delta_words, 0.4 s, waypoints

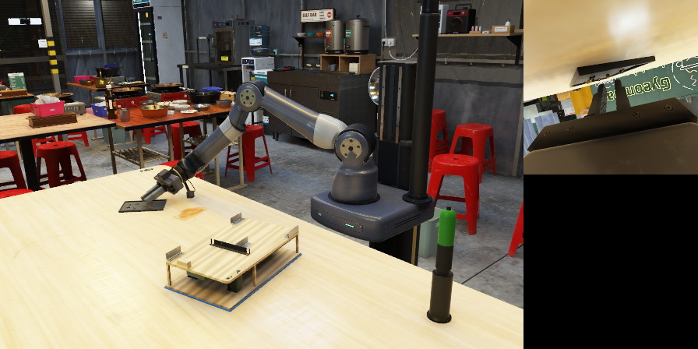R -407 542 1542, -71 41 -57, 63 0 -78, 17. Base. Camera 1332, -1 29 96, 100 3 0

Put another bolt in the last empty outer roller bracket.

R left 2 down 6 ccw 4 open 4 B500500500
